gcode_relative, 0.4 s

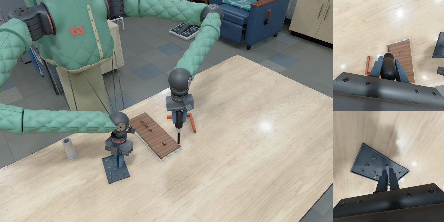R 726 -192 789, 15 -22 -96, 85 53 0, 8. L 803 87 943, 0 -1 -100, -51 -86 1, 33. Base. Camera 1422 -450 1693, -61 46 -65, 62 78 -2

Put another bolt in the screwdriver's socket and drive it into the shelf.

T1 G91 G1 X0.0 Y0.0 Z0.0 A0.0 B0.0 C0.0 S9.0
T2 G91 G1 X0.3 Y0.2 Z-3.8 A0.0 B0.0 C0.0 S0.0
